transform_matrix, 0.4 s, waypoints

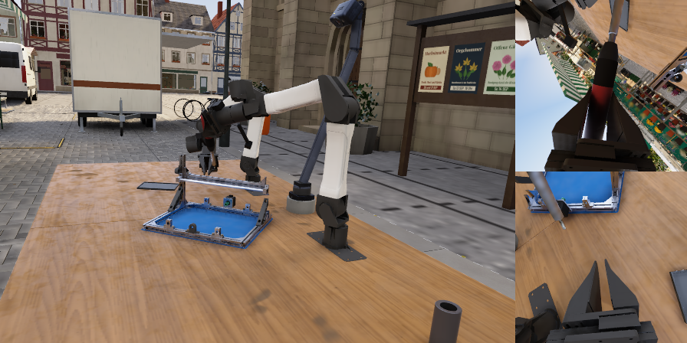R 268 -267 87, 20 65 -73, 92 -38 -9, 13. L 303 -130 256, 53 -81 -26, 64 58 -51, 31. Camera 655 1112 408, -39 -90 -21, -92 39 5
right matrix: 0.334 0.921 0.198 0.268 0.656 -0.379 0.653 -0.267 0.676 -0.088 -0.731 0.087; gripper: 0.013
left matrix: -0.561 0.639 0.527 0.303 -0.100 0.579 -0.809 -0.130 -0.822 -0.506 -0.261 0.256; gripper: 0.031

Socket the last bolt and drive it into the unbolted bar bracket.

right matrix: -0.045 0.970 0.239 0.298 0.784 -0.113 0.610 -0.224 0.619 0.215 -0.756 0.098
left matrix: -0.334 0.803 0.493 0.237 0.167 0.566 -0.807 -0.007 -0.928 -0.187 -0.323 0.315; gripper: 0.021
